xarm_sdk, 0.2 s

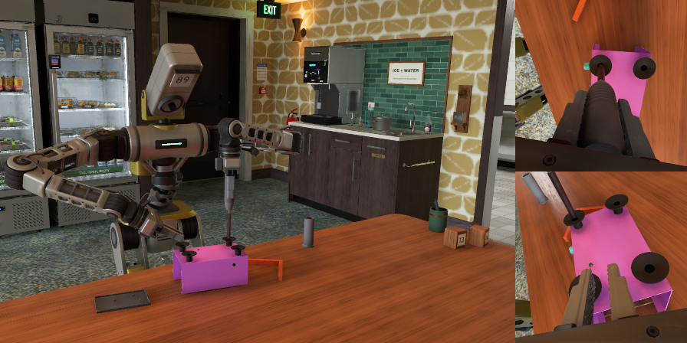R 378 -89 925, 19 84 -51, 96 -26 -7, 16. L 380 86 1039, 0 -2 -100, 94 -34 1, 32. Base. Camera 1692 -629 1411, -83 52 -20, 53 85 2
right.set_servo_cartesian([378.0, -88.6, 925.5, -172.2, -58.7, 68.0])
right.set_gripper_position(122)
left.set_servo_cartesian([379.8, 85.7, 1039.4, 179.7, 0.9, 70.3])
left.set_gripper_position(246)
base.move(0.0, 0.0, 0.0)

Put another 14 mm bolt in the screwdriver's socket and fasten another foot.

right.set_servo_cartesian([377.5, -110.9, 912.6, -168.6, -51.9, 59.0])
left.set_servo_cartesian([379.8, 85.7, 1051.4, 179.8, 1.0, 70.2])
left.set_gripper_position(171)
base.move(-0.1, 0.0, 0.0)
